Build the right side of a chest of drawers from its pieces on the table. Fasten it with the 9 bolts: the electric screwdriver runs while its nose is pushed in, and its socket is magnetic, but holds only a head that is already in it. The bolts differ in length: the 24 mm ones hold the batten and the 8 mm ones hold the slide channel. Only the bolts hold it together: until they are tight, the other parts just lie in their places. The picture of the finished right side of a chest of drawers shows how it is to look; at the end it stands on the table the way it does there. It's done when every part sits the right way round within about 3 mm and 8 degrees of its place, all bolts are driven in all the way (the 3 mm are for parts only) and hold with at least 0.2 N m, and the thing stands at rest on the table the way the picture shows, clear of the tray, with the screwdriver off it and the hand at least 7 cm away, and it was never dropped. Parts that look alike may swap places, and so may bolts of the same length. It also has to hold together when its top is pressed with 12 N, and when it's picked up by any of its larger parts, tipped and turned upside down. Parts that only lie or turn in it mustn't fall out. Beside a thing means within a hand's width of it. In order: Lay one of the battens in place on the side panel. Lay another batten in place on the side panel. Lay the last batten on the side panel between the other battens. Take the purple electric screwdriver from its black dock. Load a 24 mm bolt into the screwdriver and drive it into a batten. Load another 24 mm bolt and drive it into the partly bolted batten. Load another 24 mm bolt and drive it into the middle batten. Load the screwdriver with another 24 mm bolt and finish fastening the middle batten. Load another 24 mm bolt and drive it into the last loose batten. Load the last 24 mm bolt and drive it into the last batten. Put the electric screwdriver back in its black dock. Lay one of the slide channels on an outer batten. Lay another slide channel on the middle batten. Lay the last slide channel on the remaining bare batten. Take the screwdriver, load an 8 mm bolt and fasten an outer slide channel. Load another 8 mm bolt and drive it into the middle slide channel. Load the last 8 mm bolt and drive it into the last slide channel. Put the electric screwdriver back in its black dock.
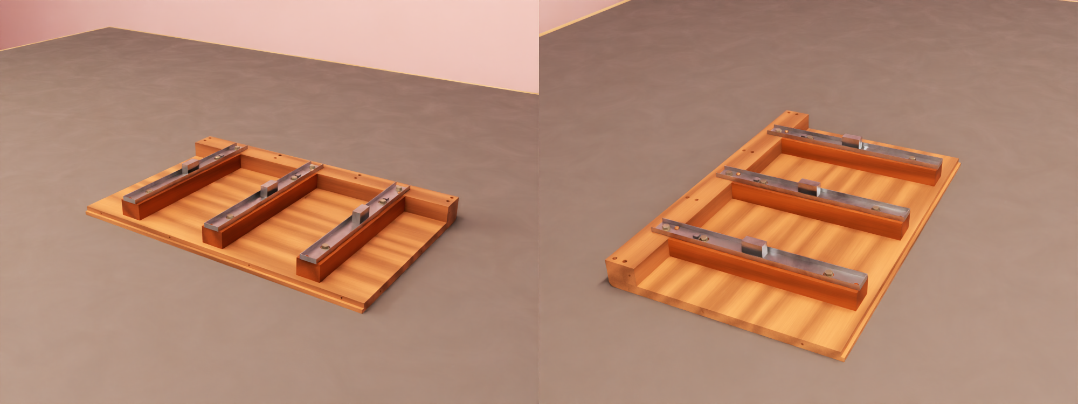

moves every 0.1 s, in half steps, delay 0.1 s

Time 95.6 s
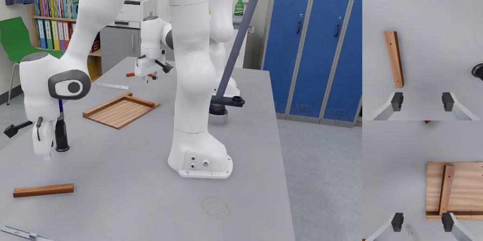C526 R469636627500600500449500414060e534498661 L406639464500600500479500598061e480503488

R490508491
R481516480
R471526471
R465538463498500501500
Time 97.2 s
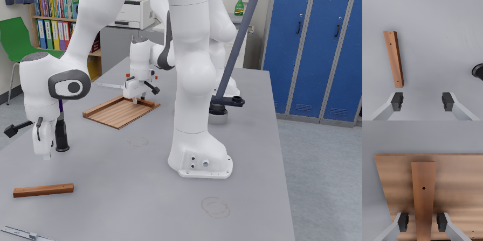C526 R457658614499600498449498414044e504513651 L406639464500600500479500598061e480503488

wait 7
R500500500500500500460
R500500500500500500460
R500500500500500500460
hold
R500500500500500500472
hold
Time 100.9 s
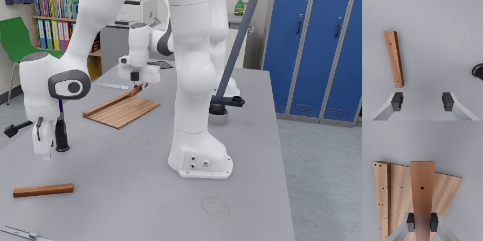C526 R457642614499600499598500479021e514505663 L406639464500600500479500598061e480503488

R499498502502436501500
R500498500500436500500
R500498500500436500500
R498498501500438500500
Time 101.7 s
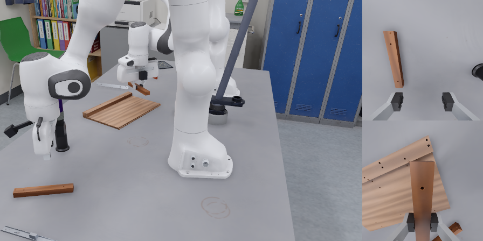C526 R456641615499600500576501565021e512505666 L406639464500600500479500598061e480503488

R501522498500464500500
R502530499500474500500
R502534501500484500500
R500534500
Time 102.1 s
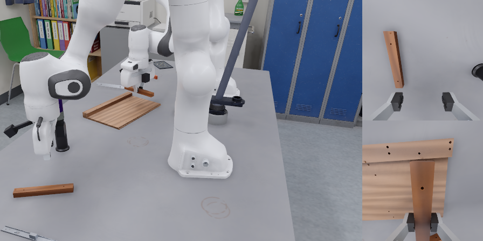C526 R457646615500600500553500585021e505509668 L406638464500600500479500598061e480503488

R500528500
R500520500500500500500
R500510500
hold
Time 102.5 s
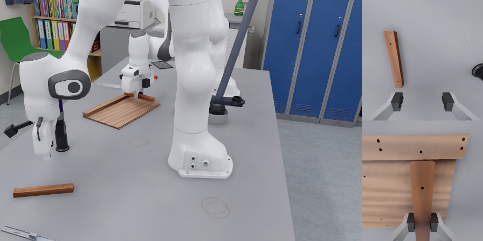C526 R457652615500600500552500585021e501511668 L406638464500600500479500598061e480503488

R501500498
R501500498500498500500
R500500500
hold
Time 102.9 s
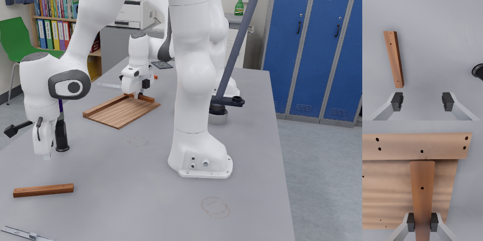C526 R457652614500600500551500586021e501512668 L406639464500600500479500598061e480503488

hold
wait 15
R500504500
R500508500
R500514500
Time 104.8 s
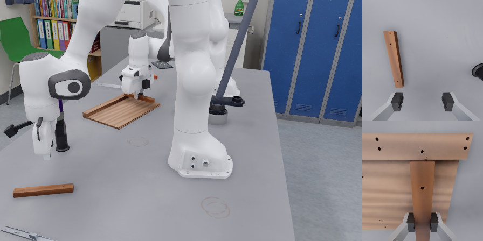C526 R457653614500600500551500586021e501512668 L406639464500600500479500598061e480503488

R500518500
R501518502
R501516502
R500510500
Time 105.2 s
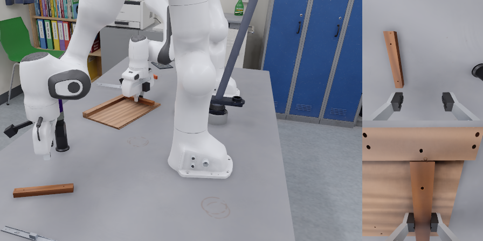C526 R457657615500600500551500586021e497514667 L406638464500600500479500598061e480503488

R498508499
R499506498
R501506498
R500504500
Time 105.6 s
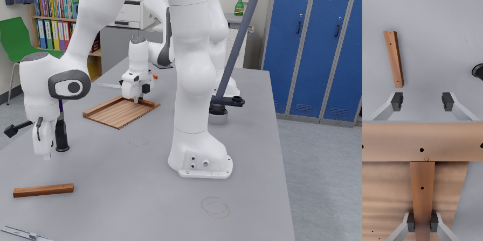C526 R457658614500600500551500586021e496516666 L406638464500600500479500598061e480503488

R500504500
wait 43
R500504500500500500515
R500504500500500500514
hold
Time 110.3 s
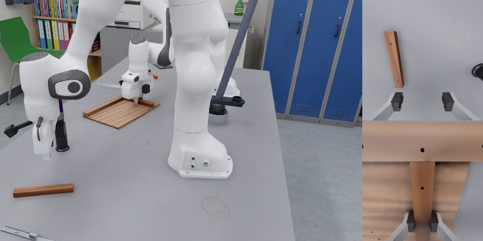C526 R456658614500600500551500586021e496516666 L406638464500600500479500598061e480503488

hold
hold
R500498500
R502496501
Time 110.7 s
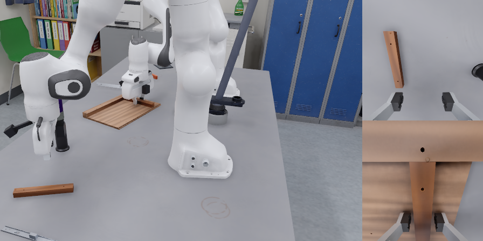C526 R457659614500600500551500586036e495516666 L406639464500600500479500598061e480503488

R502490501
R501482502
R501472502
R502464499498502499500
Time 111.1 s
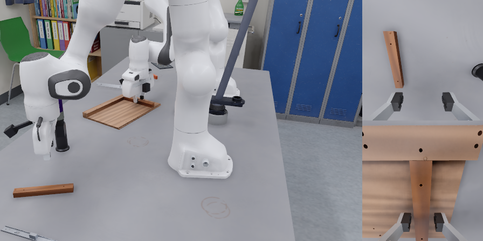C526 R457656615500600500551500586035e497514667 L406639464500600500479500598061e480503488

R503456490501506498500
R505452481501512498525
R509454469500522500500
R514462458500534500500
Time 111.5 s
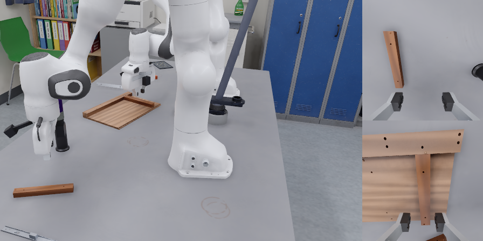C526 R458646612500600499557500582045e505509667 L406639464500600500479500598061e480503488

R527470443500544500500
R541478437500552500500
R557484439500556500500
R569490449500556500500
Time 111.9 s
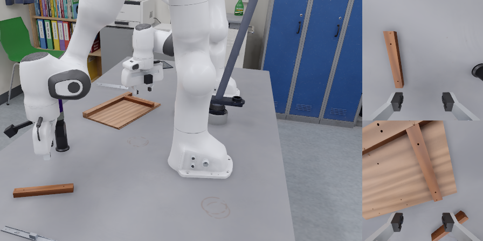C526 R464641600500600499582500558060e512505662 L406639464500600500479500598061e480503488

R576490461500556500500
R574490473500552500500
R566492481500542500500
R555496489501532498500
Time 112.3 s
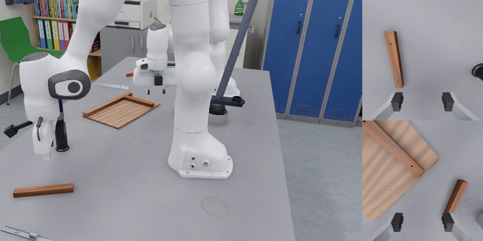C526 R480638593499600500598501521060e521502656 L406639464500600500479500598061e480503488

R540498493501522498500
R524498494500512500500
hold
R502500499
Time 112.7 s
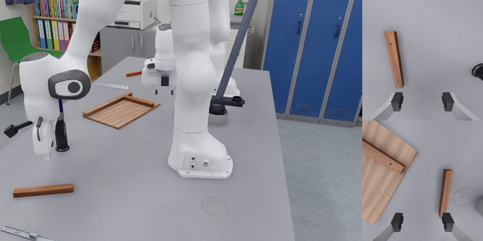C526 R487638591499600500600501506060e528501654 L406639464500600500479500598061e480503488

hold
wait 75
L500500500500500500483
L502504494
L500510485
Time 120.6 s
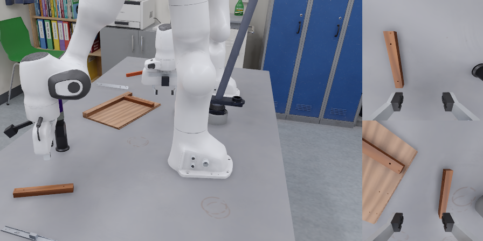C526 R487638591500600500600500506060e528501654 L406639464500600500479500598061e480503488

L501520469498500499500
L501528452
L505538439498500499500
L504544435498500499500
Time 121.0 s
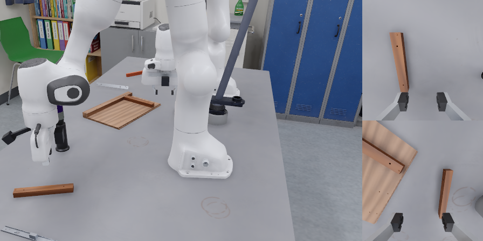C526 R487638591500600500600500506060e528501654 L406642458500600499479501598044e476505486

L503550445
L501548461498500499500
L500544477
L501540490
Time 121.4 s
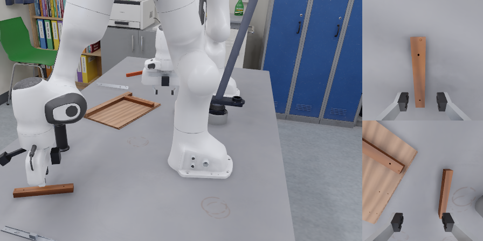C526 R487638591500600500600500506060e528501654 L406653446501600499480502598044e465513480

L501534498
L498526499
L498516499
L499510502
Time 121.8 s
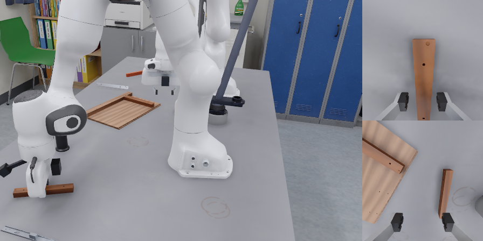C526 R487638591500600500600500506060e528501654 L406659445501600498480502598044e461516478

hold
hold
hold
hold
hold
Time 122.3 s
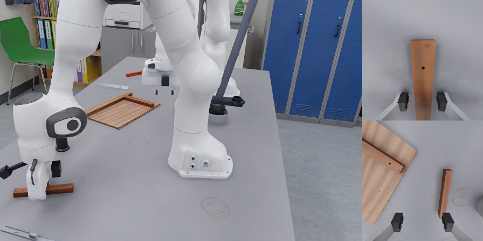C526 R487638591500600500600500506060e528501654 L406661446501600498480502598044e460517478

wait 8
L500500500500500500460
L500500500500500500460
L500500500500500500460
hold
L500500500500500500471
hold
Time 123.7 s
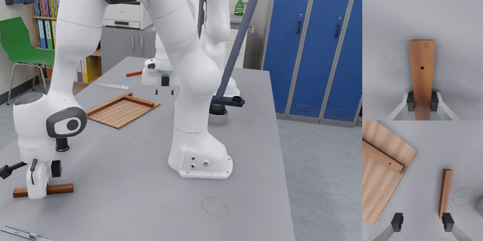C526 R487638591500600500600500506060e528501654 L406661446501600498480502598022e461517478

L500498500
L500492500
L499480502
L499466502
L497452503500502500500
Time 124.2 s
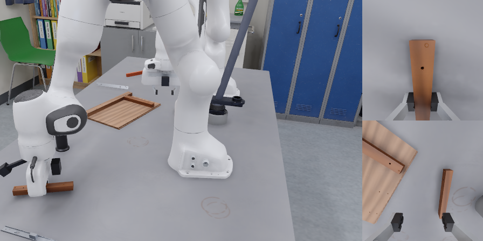C526 R487638591500600500600500506060e528501654 L406658446501600498480502598022e462516479

L493436504500508500500
L487424509501514498500
L485418515501522498500
L483416524501530498500
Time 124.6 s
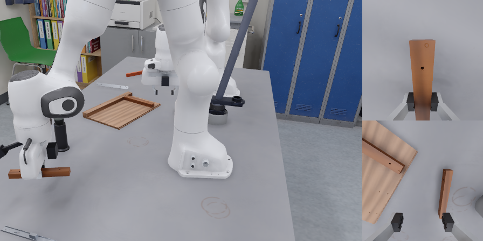C526 R487638591500600500600500506060e528501654 L404644447501600498487502599022e471509482

L480416534501538498500
L475416543501546498500
L469420549501550498500
L467424557501552498500
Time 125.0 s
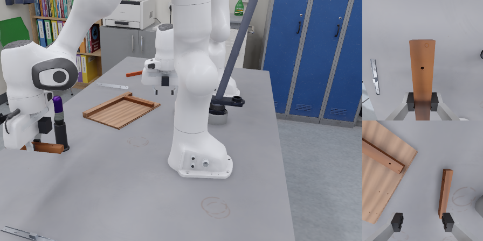C526 R487638591500600500600500506060e528501654 L399624456501600498522502598022e486501487

L468428562501556498500
L469434566502558499500
L465444571502560499500
L467456574502560499500
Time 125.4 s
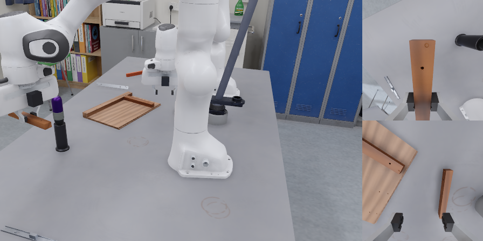C526 R487638591500600500600500506060e528501654 L393612468501600498556501583022e491499489

L467464578500562500500
L475470580500562500500
L484476587502562499500
L490482587502562499500
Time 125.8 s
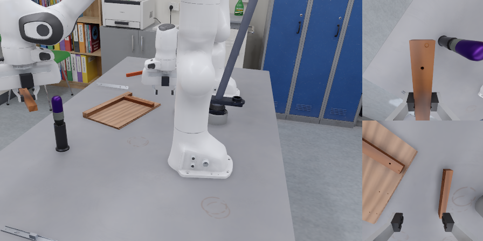C526 R487638591500600500600500506060e528501654 L387604485501600498588500548022e493499492

L495492590500562500500
L501496592500562500500
L505498593502562501500
L511500594502562499500
